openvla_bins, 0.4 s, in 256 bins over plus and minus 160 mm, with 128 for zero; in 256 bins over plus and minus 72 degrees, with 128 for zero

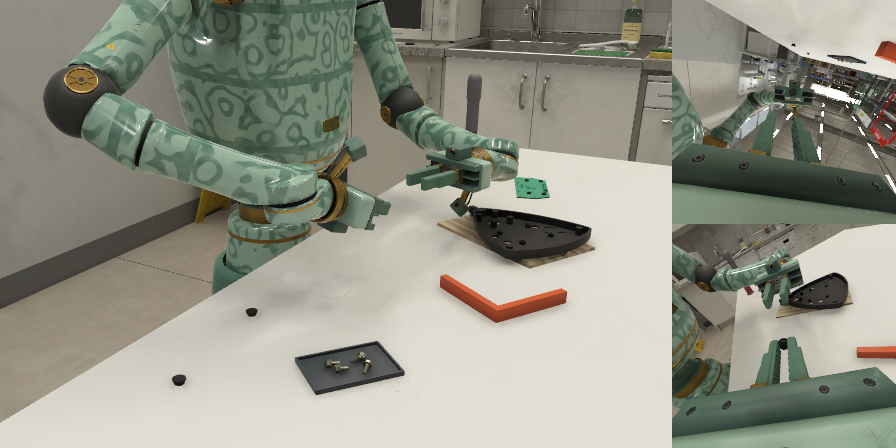R 65 -29 1066, 60 5 80, 73 38 -57, 11. L 141 -72 1143, -76 22 -61, 65 26 -71, 23. Base. Camera 455, 0 -94 -34

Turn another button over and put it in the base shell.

159 103 164 139 150 104 1 126 128 127 128 128 128 53 128 128 128
